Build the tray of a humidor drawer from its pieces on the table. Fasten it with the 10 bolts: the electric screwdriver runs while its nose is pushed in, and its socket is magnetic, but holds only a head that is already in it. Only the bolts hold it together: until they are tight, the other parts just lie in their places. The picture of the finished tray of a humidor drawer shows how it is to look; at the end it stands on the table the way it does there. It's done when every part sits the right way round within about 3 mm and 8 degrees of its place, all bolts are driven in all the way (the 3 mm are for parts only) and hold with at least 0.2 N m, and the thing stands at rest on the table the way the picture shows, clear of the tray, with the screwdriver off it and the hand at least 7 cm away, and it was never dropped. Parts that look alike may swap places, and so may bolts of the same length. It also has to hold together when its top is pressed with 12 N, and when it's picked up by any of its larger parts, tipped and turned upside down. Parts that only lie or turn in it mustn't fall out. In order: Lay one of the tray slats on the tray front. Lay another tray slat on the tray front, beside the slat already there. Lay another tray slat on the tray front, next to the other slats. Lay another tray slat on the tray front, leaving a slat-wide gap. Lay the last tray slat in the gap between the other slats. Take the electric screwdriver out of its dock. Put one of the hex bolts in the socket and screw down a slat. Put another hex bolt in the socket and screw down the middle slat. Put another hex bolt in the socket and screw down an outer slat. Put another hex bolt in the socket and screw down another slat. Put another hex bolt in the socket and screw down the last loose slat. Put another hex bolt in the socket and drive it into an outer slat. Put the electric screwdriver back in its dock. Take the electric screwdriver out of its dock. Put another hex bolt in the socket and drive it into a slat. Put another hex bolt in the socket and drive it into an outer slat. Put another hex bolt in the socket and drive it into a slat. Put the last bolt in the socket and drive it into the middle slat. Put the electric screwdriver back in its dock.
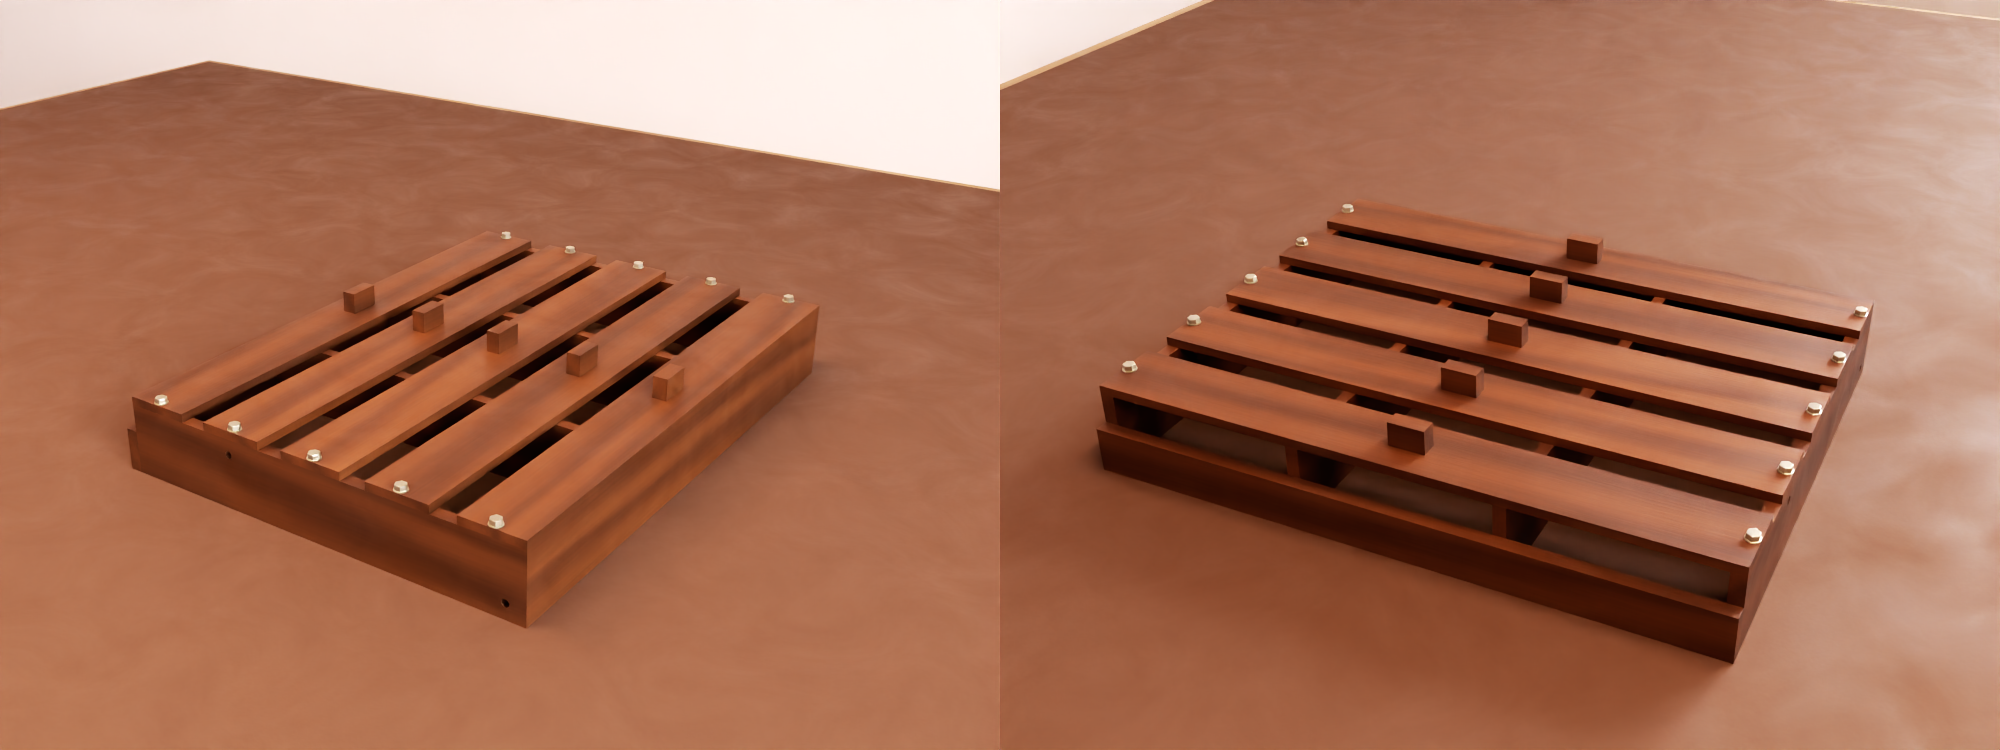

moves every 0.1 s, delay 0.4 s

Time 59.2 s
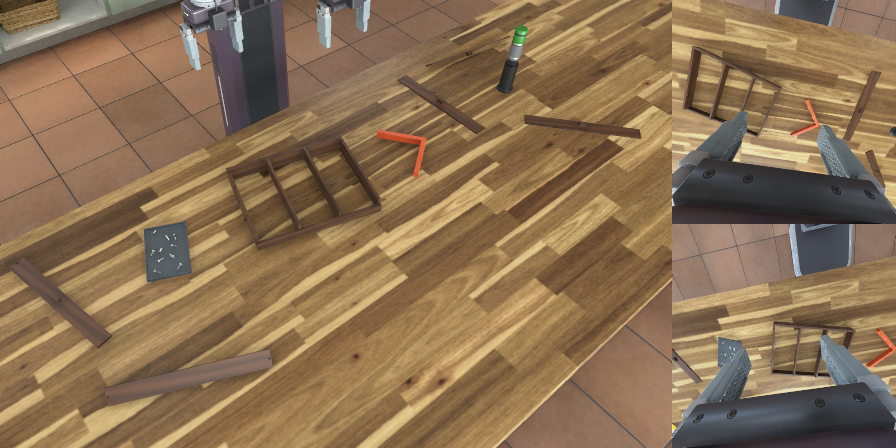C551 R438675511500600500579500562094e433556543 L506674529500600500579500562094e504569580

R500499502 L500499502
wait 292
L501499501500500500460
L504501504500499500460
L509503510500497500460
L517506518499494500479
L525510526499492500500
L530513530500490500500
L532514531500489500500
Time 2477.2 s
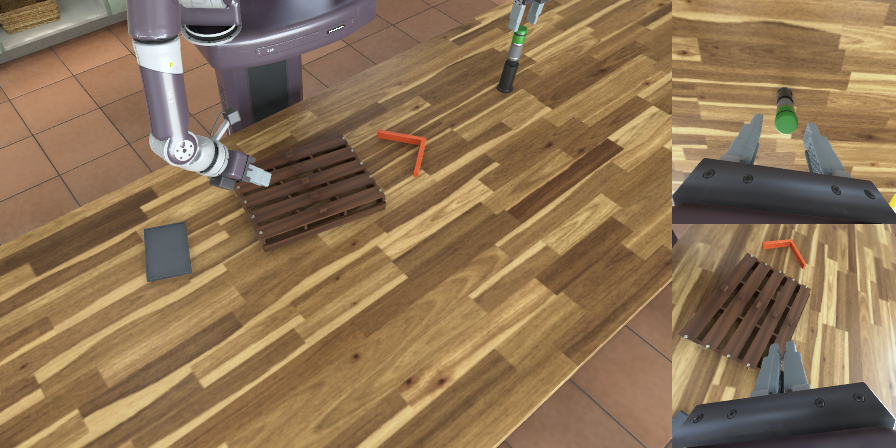C551 R465706450557574535578464450009e432599455 L626701590499600504585499552056e578596582

hold
hold
L499500501
hold
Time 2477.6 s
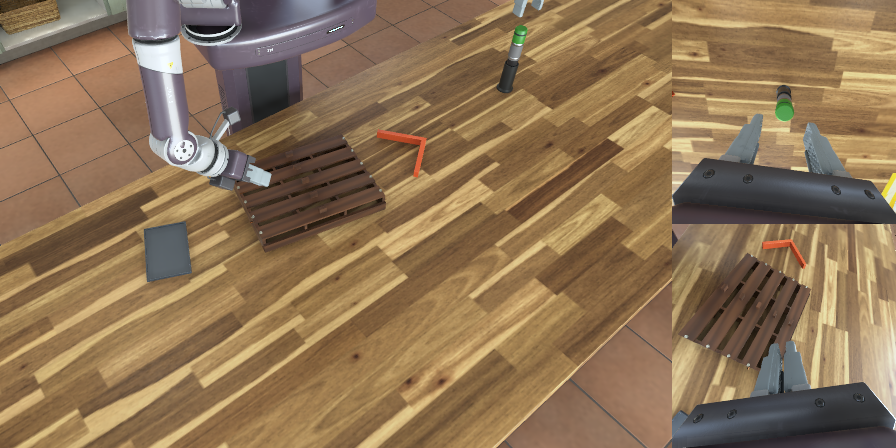C551 R465706450557574535578464450009e432599455 L627692590499600504585499552056e574591582

hold
hold
hold
hold
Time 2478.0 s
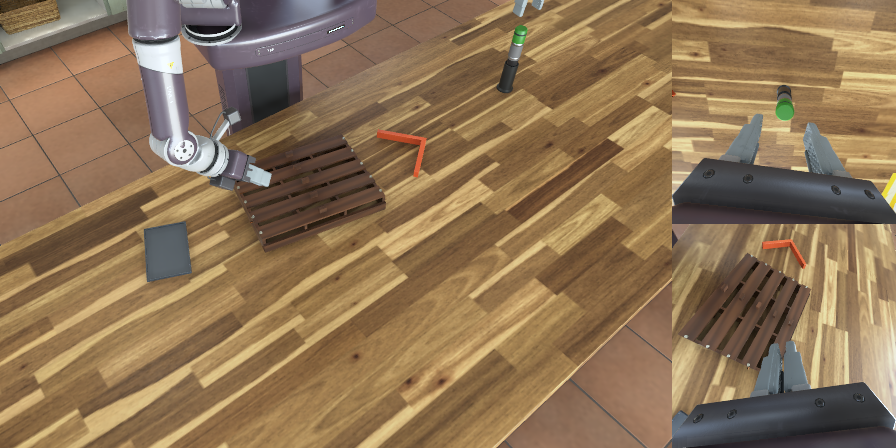C551 R465706450557574535578464450009e432599455 L627692590498600504585500552056e574590581

hold
hold
hold
hold
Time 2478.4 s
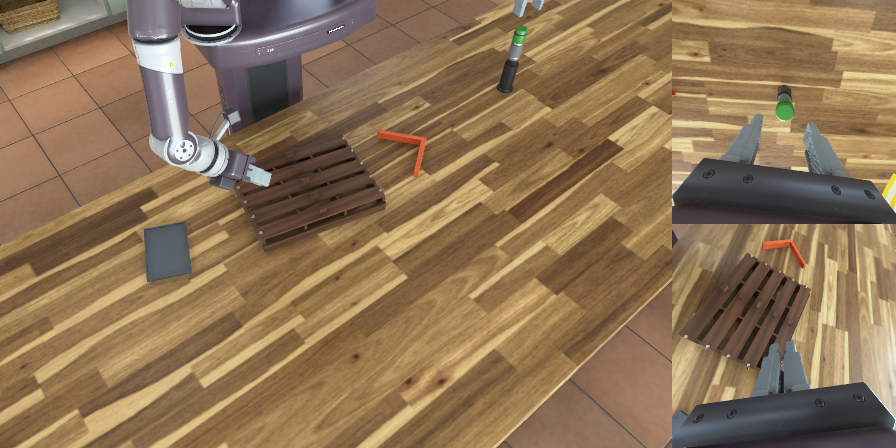C551 R465706450557574535578464450009e432599455 L627692590498600504585500552056e574590581

done
